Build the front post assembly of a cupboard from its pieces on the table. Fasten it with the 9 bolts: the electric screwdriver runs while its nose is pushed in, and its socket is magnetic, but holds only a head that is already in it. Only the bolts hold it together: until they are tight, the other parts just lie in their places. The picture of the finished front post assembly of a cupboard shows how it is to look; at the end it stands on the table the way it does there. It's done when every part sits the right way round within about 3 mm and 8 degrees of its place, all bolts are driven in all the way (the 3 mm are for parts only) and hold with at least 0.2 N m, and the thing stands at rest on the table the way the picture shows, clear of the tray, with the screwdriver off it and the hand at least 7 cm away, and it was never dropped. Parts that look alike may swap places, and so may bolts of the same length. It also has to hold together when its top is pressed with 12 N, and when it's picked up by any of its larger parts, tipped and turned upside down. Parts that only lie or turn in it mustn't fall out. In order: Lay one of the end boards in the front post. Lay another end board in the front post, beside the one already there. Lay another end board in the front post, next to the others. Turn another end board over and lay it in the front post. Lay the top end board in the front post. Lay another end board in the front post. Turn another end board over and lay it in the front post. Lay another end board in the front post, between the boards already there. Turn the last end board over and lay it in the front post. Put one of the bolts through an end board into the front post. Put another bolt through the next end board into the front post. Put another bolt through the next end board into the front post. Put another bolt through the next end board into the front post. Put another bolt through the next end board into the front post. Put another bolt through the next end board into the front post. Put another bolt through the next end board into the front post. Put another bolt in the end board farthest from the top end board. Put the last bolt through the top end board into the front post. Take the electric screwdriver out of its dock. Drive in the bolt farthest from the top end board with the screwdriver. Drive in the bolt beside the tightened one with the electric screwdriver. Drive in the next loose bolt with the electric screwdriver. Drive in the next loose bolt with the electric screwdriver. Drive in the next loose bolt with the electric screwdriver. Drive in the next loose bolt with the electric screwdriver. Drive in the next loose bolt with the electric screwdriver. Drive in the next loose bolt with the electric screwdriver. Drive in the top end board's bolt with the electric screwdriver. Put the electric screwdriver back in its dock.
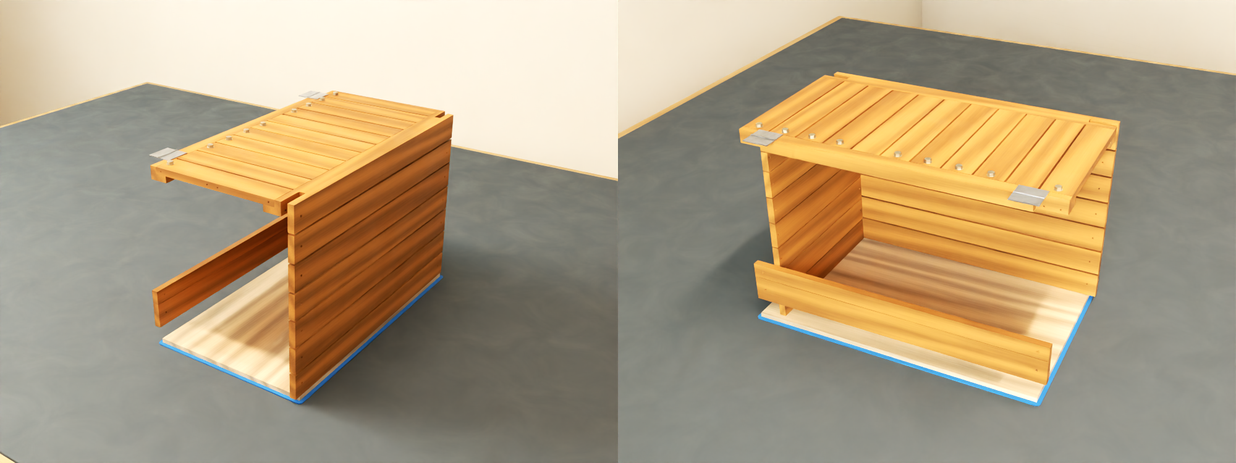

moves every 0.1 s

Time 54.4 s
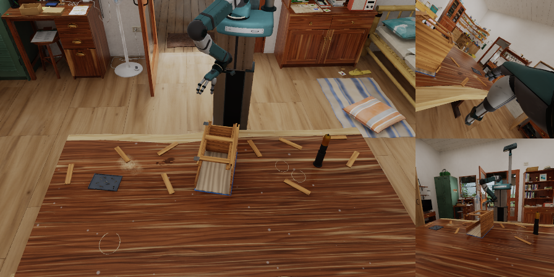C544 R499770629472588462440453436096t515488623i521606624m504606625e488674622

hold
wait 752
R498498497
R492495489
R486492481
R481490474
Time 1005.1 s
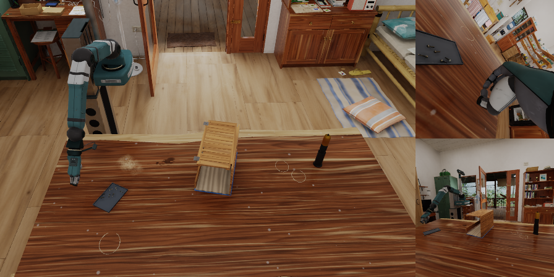C544 R346803489484598488509489401000t518536605i518559607m507543572e354693587

Rm500500502
Rm500501502
hold
hold
hold
B504500499
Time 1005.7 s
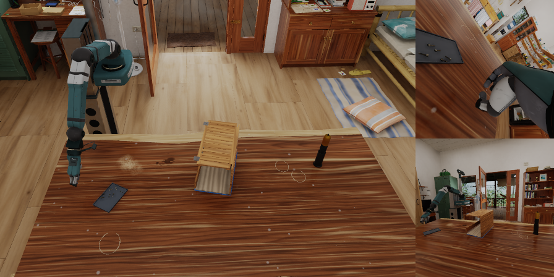C544 R345803489484598488509489401006t517532606i518562608m507543574e354693587

R498500500 B514500497
R497500500500500501500 B529500494
R495499500500501501500 B542500490
R493499500 B552499487
R491500501500502500500 B558499485
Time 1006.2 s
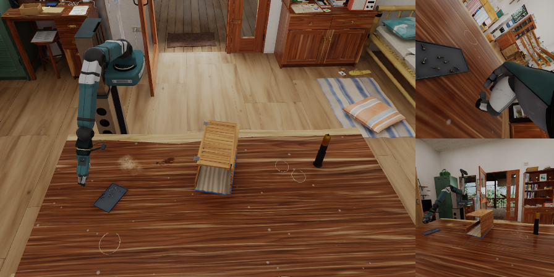C544 R356803490483598489505489401006t517532606i518562608m507543574e368693587

R493500501 B559499487
R499500500 B555499489
R501500500 B547499490
R503500500500499500500 B535500493
R506500499 B520500497
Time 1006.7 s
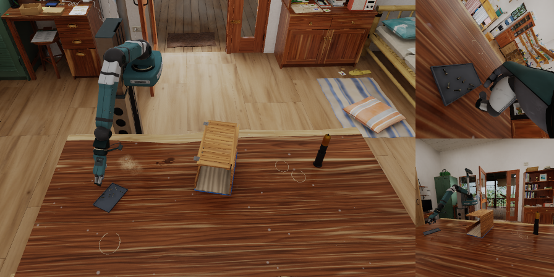C544 R376803490482598489501489401006t517532606i518562608m507543574e391693586

R507500499500499500500
R505500499500499500500
R504500500500499500500
R505500500
hold
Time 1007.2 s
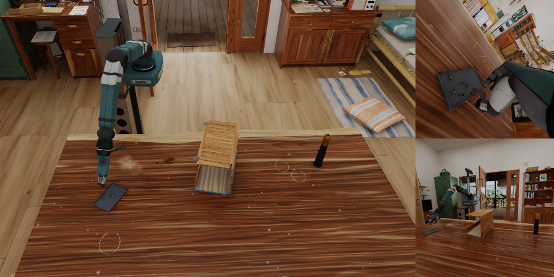C544 R378803489483598489502489401006t517532606i518562608m507543574e394693586

hold
hold
hold
hold
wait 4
R500505501
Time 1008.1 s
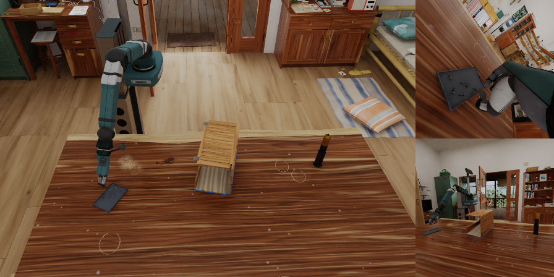C544 R378803489483598489502489401006t517532606i518562608m507543574e394693586

R499513502
R498519503
R499521503
R499515502
R500507501
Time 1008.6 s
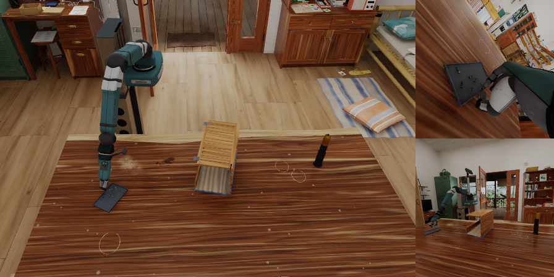C544 R378812491483598489502490401006t517532606i518562608m507543574e393698584

hold
hold
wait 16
R502503500
R507507501500499500500
R509510501
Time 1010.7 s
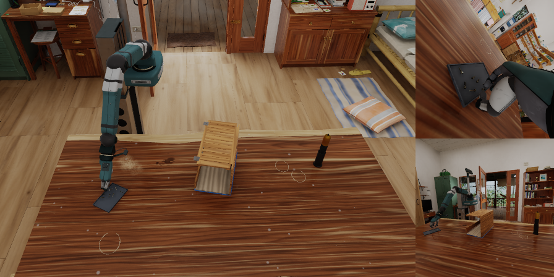C544 R380814491483598489503489401006t517532606i518562608m507543574e394699584

R508510500500499500500
R505509500
R502508500
R501507500
R500507500
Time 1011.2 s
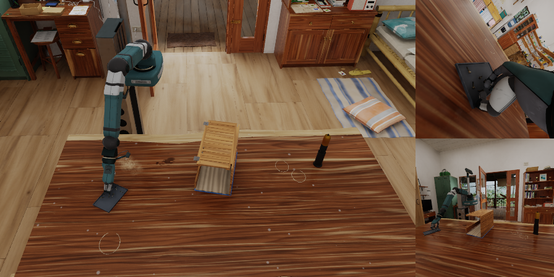C544 R381818491483598489504489401006t517532606i518562608m507543574e395703583

R500506500
R500504500
hold
hold
Rt501500500
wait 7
Rt501501501
hold
hold
Rt501502500i501497500
Rt500504500i501495500
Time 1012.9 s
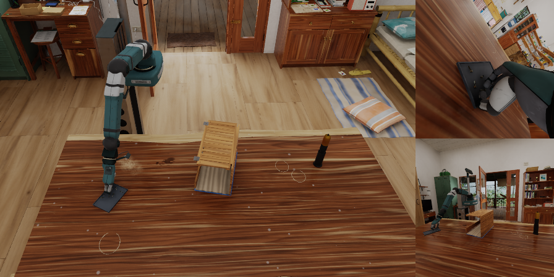C544 R381819491483598489504490401004t518533607i518560608m507543574e395704582

Ri501495500
Ri500495500
Rt500503500i500495500
Rt500502499i500495499
Rt500503499
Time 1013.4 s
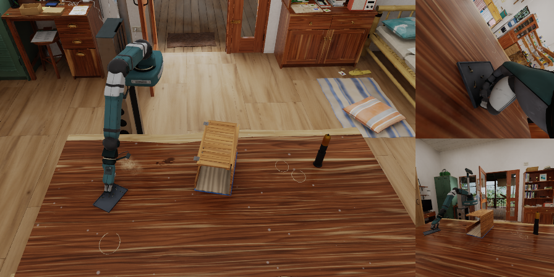C544 R381820491483598489504490401000t517537607i519553608m507543574e395704582

hold
Rt500504500
Rt500504500i500499500
Rt500500499
Rm500500498
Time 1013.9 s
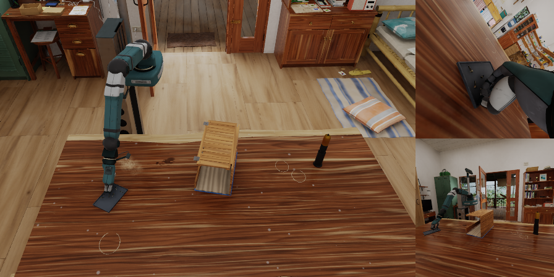C544 R381820491483598489504489401000t517539607i519553608m507543574e395704582

R500500500
Rt501501500i501498499
hold
Rm500500499
Ri500499499
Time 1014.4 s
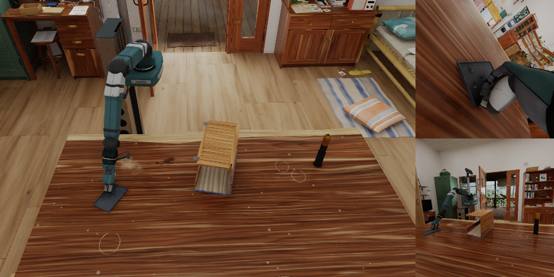C544 R381820491483598489504489401000t518538607i520552608m507544572e395704582

Rt500501499
hold
hold
hold
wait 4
R500499500
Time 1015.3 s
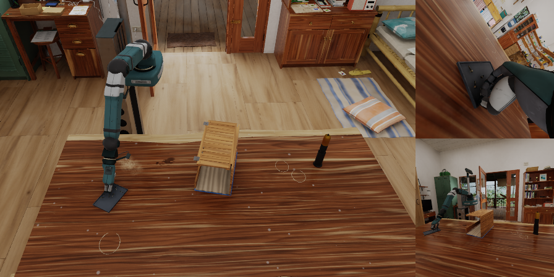C544 R381820491483598489504489401000t518538606i519552608m507544571e395704582

R500498500
R501497500
R501497500i500499500
R500496500
R500495500
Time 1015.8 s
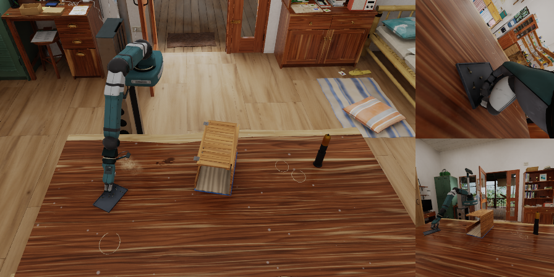C544 R382818490483598489504489401000t518539606i519552608m507544571e395703583

R501494500500500500500m500500501
R501494500
R501496500
hold
hold
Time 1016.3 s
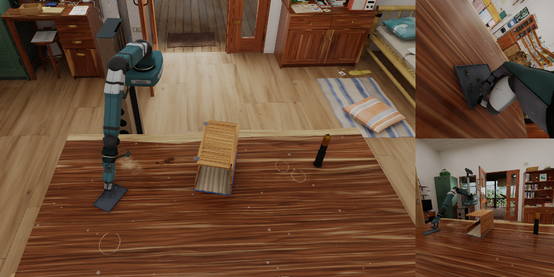C544 R382816490483598489504489401000t518539606i519552608m507543572e395701583

hold
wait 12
R498494500
R496487501500501500500
R488488506501504498500
R478494511501508496500
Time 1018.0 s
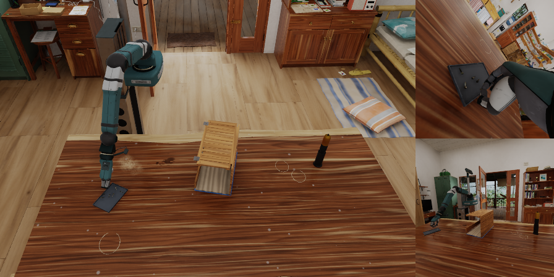C544 R378812492485598490500490400000t518539606i519552608m507543572e394698584

R471500516501511494500
R467502519502513493500
R468503520502513493500
R469503520501512494500
R474503517501511495500
